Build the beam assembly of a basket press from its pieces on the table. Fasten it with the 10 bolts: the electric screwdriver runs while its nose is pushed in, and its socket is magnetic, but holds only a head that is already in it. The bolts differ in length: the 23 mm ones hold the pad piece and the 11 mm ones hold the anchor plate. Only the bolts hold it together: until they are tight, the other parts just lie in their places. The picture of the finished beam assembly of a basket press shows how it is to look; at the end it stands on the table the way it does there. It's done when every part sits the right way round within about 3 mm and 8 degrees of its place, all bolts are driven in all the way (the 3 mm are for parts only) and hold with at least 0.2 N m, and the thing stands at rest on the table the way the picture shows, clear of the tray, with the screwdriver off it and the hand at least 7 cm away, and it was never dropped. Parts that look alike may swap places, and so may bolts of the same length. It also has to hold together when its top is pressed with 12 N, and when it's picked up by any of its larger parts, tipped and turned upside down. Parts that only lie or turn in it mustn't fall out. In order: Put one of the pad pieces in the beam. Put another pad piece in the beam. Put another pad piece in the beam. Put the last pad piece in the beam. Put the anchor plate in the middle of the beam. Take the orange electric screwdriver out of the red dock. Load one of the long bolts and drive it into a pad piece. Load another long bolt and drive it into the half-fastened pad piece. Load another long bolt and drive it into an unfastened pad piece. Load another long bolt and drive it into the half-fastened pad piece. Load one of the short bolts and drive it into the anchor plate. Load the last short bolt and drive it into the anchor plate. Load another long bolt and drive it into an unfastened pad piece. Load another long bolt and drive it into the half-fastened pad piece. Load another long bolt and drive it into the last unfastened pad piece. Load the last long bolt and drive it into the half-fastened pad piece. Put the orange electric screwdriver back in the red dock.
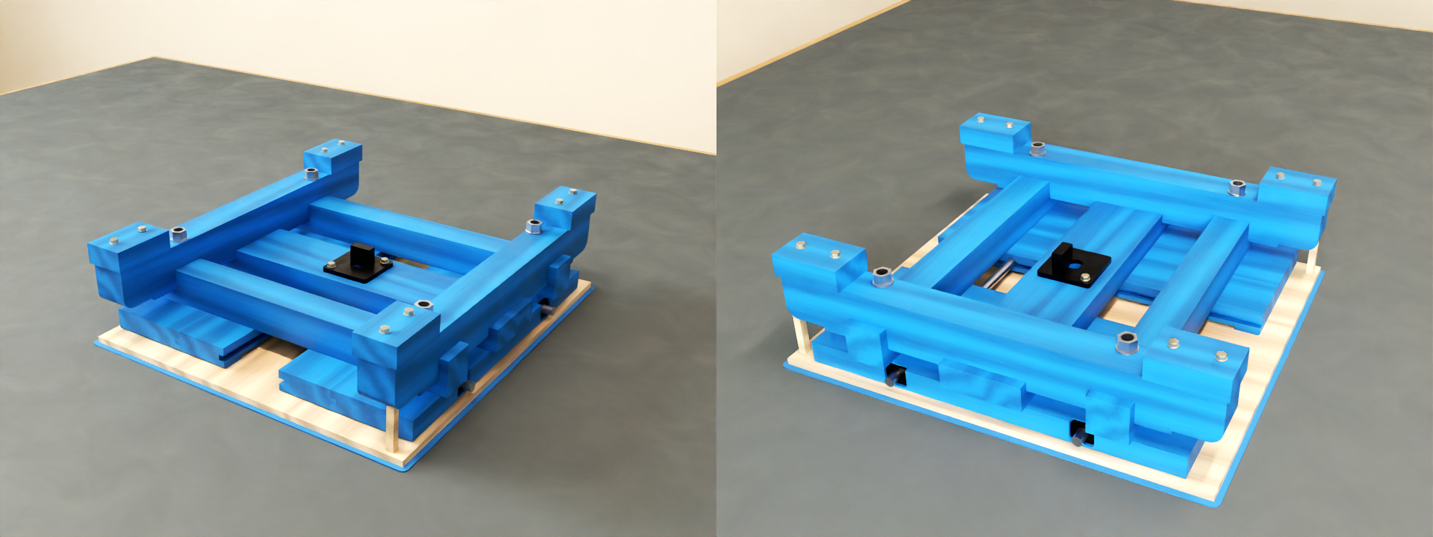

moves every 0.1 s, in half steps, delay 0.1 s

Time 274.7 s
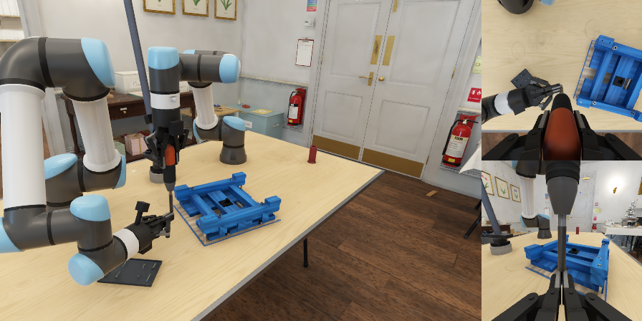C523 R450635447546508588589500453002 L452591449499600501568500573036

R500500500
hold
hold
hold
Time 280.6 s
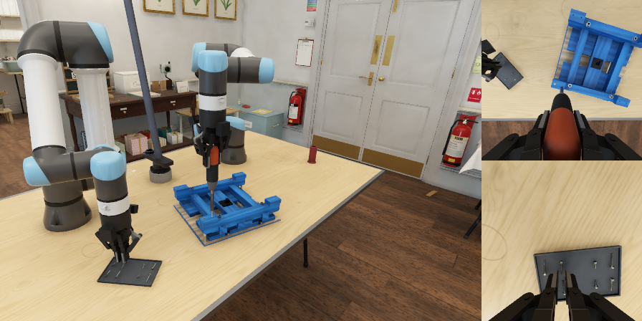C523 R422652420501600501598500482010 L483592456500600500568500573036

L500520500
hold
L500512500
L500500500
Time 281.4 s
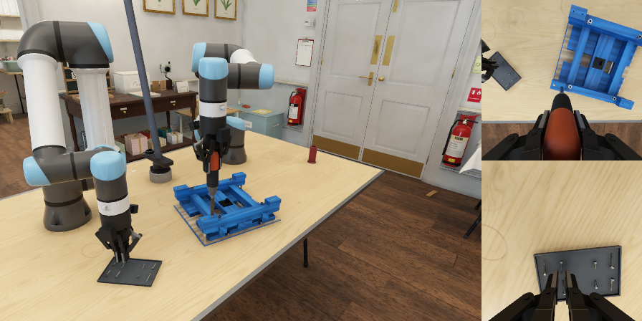C523 R422652420501600501598500482010 L483596456499600501568500573036

L499510504
L499508503
L496510501
hold
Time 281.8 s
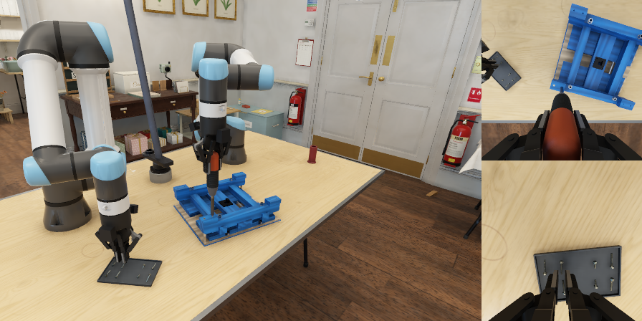C523 R422652420501600501598500482010 L483597456500600500568500573036

L497510499
L499510498
L501510497
hold
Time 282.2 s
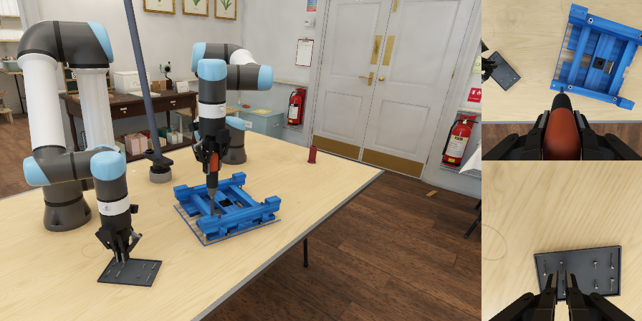C523 R422652420501600501598500482010 L482597456500600501568500573036

L500512500
hold
hold
hold
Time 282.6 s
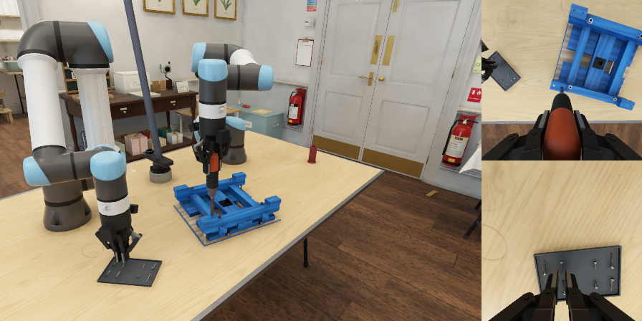C523 R422652420501600501598500482010 L483597456500600501568500573036

hold
L500510500
hold
L500512500
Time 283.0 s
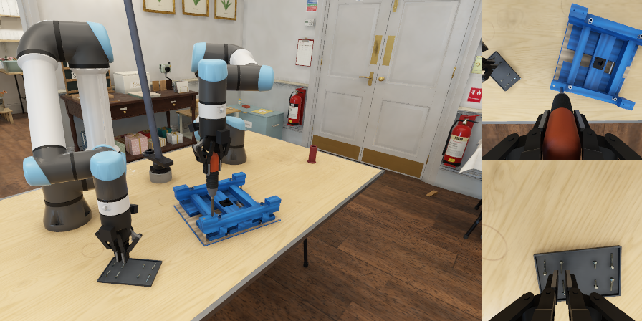C523 R422652420501600501598500482010 L483597456500600501568500573036

hold
hold
hold
hold
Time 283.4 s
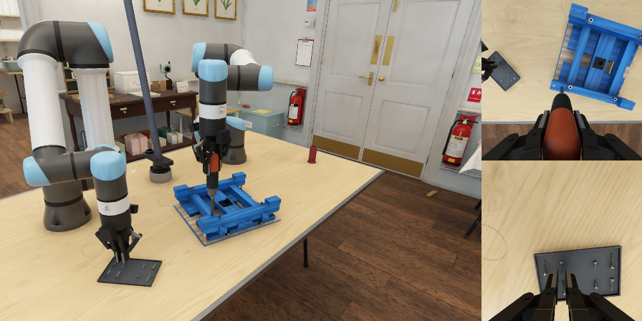C523 R422652420501600501598500482010 L483598456500600501568500573036

hold
hold
hold
hold
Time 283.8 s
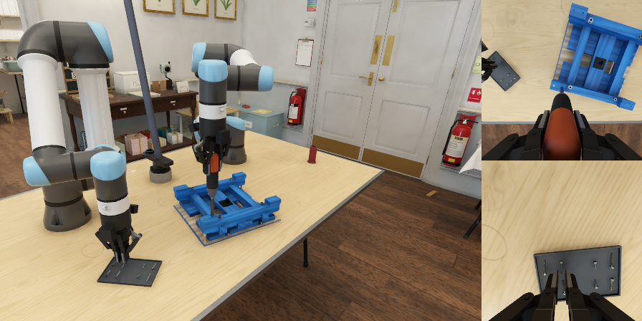C523 R422652420501600501598500482010 L483598456500600501568500573036

L500510500
L500512500
hold
hold
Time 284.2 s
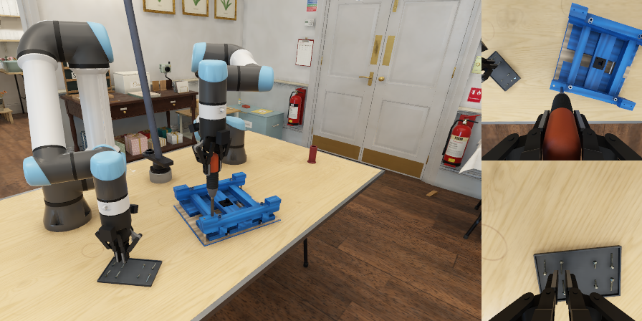C523 R422652420501600501598500482010 L483598456500600501568500573036

hold
hold
hold
hold
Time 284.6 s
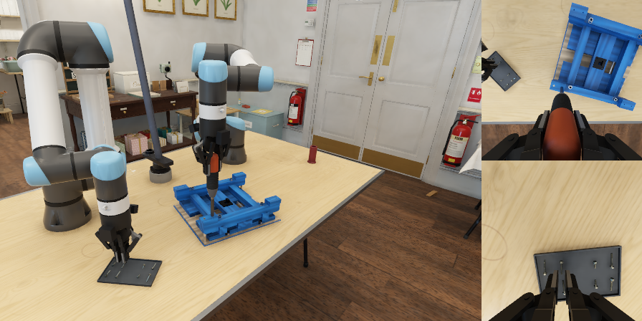C523 R422652420501600501598500482010 L483598456500600501568500573036

hold
hold
hold
L500510500
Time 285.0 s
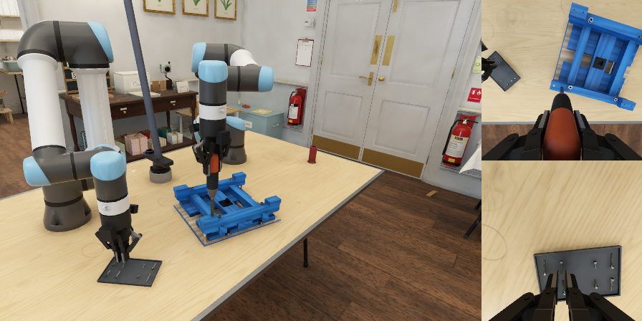C523 R422652420501600501598500482010 L483598456500600501568500573036

L500512500
hold
hold
hold
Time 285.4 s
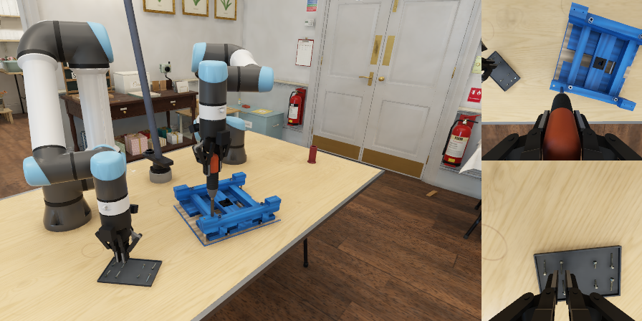C523 R422652420501600501598500482010 L483598456500600501568500573036

hold
hold
hold
hold
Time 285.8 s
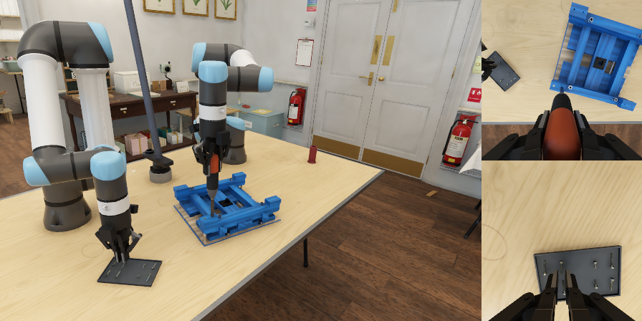C523 R422652420501600501598500482010 L483598456500600501568500573036

hold
hold
L500510500
hold
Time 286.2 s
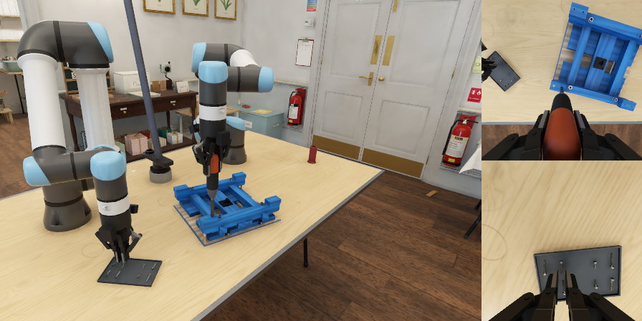C523 R422652420501600501598500482010 L483598456500600501568500573036

hold
L500510500
hold
L500512500
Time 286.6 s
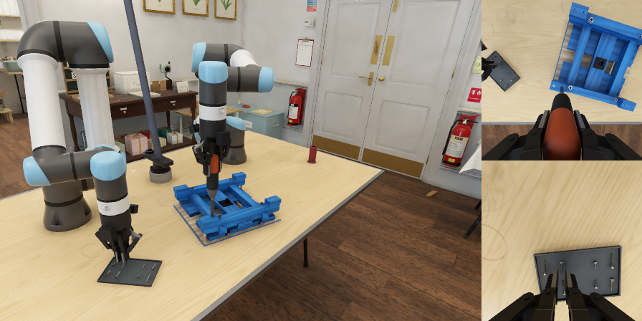C523 R422652420501600501598500482010 L483598456500600501568500573036

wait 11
R500508500
R500516500500498500500
R500518500
R500516500
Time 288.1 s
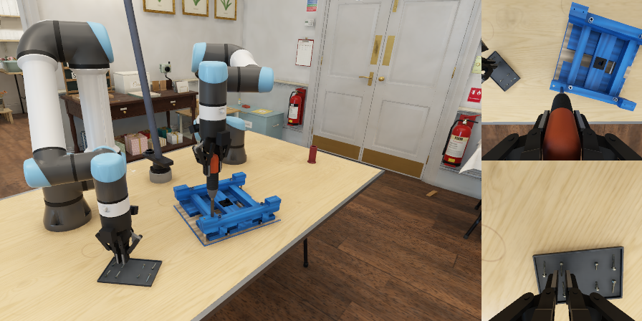C523 R422654420501600501599500483010 L483598456500600501568500573036

R500512500
R500510500
R500506500
R500506500
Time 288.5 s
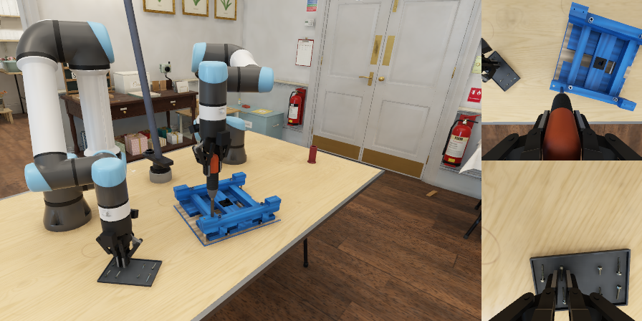C523 R422657420501600501599500483010 L483598456500600501568500573036

hold
hold
R500502500500500500497
R500496500
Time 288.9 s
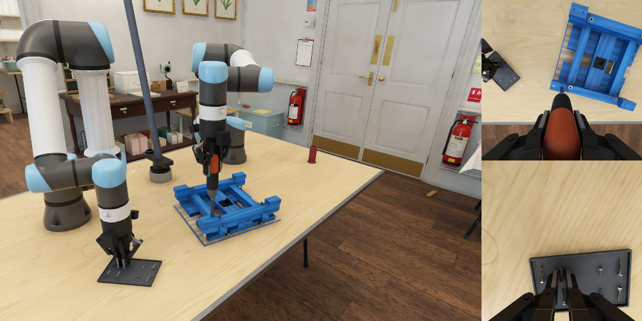C523 R422657420501600501599500483010 L483598456500600501568500573036

hold
R500504500
R500506500
hold
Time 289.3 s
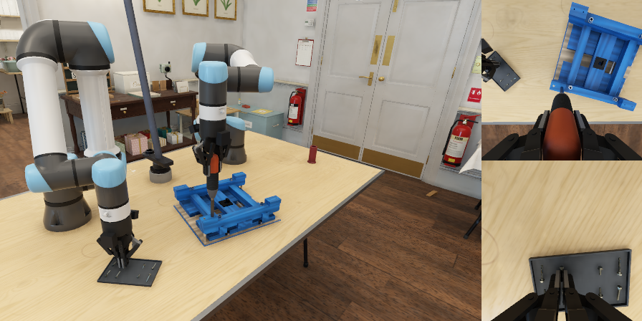C523 R422657420501600501599500483003 L483598456500600501568500573036

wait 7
R500500500
R500498500500500500504
hold
hold
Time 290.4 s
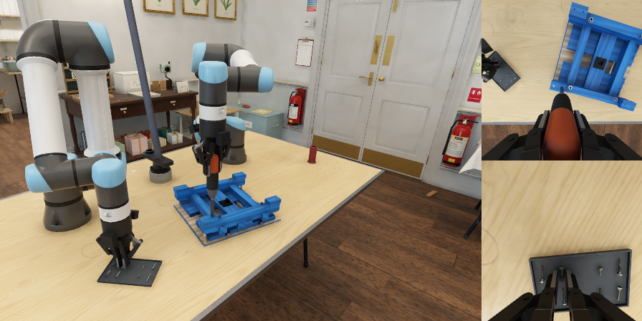C523 R422657420501600501599500483010 L483598456500600501568500573036

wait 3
R500502500
R500504500
hold
hold
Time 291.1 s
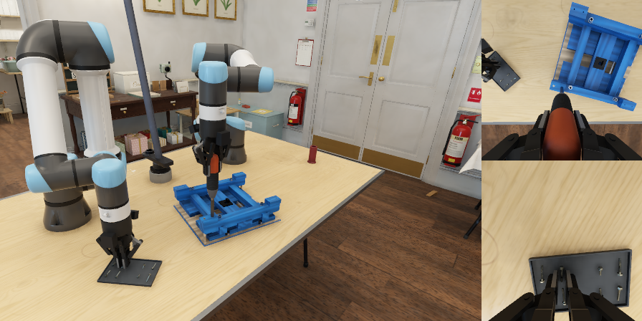C523 R422657420501600501599500483010 L483598456500600501568500573036

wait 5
R500502500500500500497
hold
hold
hold
R500500500
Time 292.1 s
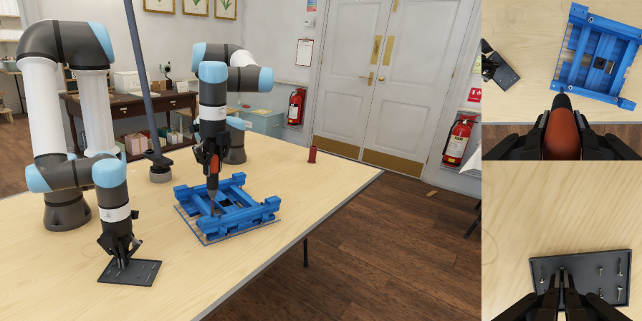C523 R422657420501600501599500483003 L483598456500600501568500573036

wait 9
R499498503
R499498503500500500504
hold
hold
hold
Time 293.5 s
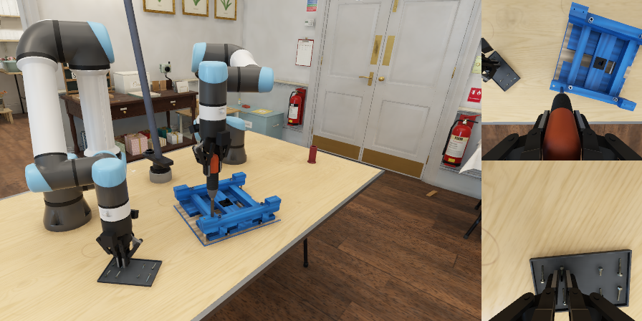C523 R422657421501600501599500483010 L483598456500600501568500573036

hold
R500504500
hold
hold
hold
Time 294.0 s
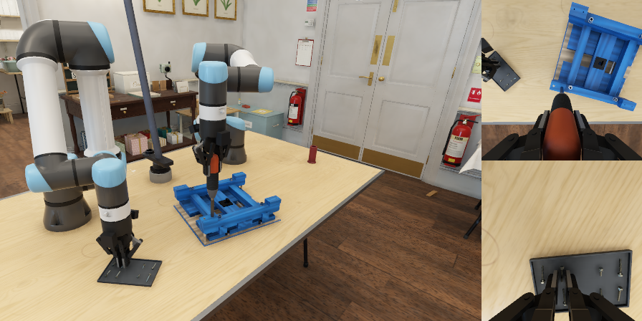C523 R422657421501600501599499483010 L483598456500600501568500573036

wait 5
R500502500500500500495
R500502500500500500495
R500502500500500500495
hold
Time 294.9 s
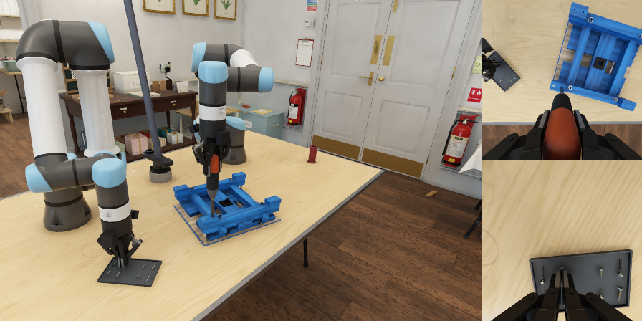C523 R422657421501600501599500483002 L483598456500600501568500573036

hold
hold
hold
hold
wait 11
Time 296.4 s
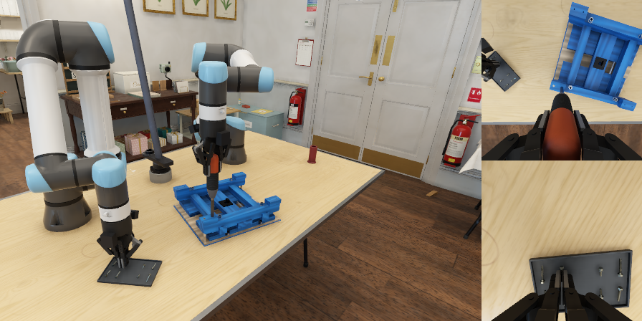C523 R422657421501600501599500483002 L483598456500600501568500573036

hold
hold
hold
hold
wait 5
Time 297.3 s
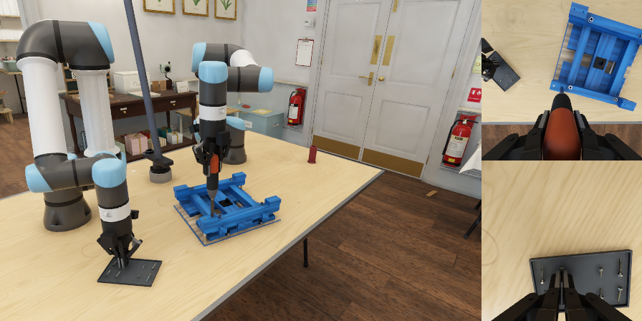C523 R422657421501600501599500483002 L483598456500600501568500573036

hold
hold
hold
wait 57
R500498500 L500510500
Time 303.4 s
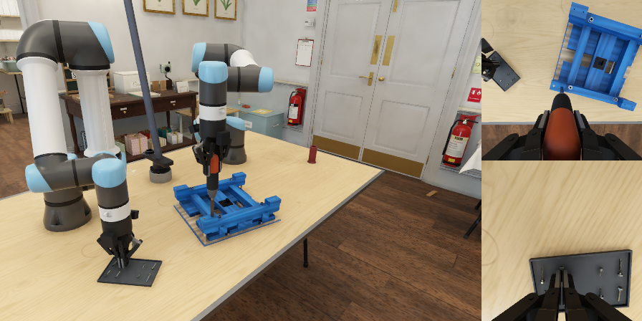C523 R422657421501600501599500483002 L483598456500600501568500573036

R500492500502500499500 L500506500
R502480506508500497500 L498496501
R506468511515502495500 L496482501500502500500
R512462523526504491500 L489466504500508500500
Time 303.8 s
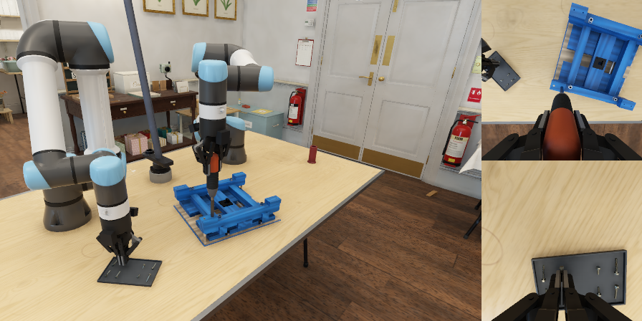C523 R422653422503600506598499482002 L482597456500600501569500573036

R518462538540506486500 L477448508501512502500
R525470553549508483500 L460442512500518500500
R530480561555510483500 L442444516500524500500
R533490569559510481500 L426446520500528500500
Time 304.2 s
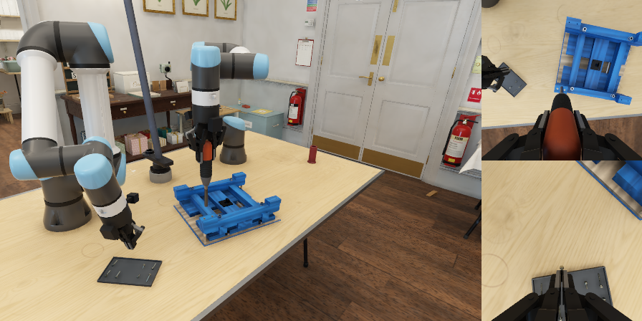C523 R427647433515591538597495475002 L474586458500600501578500563036

R535494570558510479500 L416454526500530500500
R536496572558510479500 L410470528500532500500
R535496570560510479500 L408484528500532500500
R532494567558510479500 L423504523500526500500
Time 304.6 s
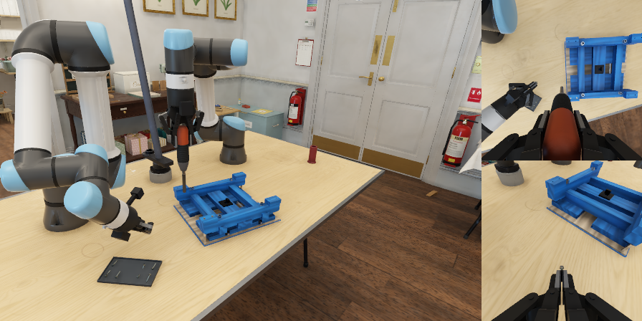C523 R435646448530565570594494466002 L455579464500600501590500543036

R534490566558510479500 L435518519500524500500
R532482561557510480500 L458528513501518502500
R528474556555510481500 L475532507501510502500
R520468539545510484500 L490524501500504500500
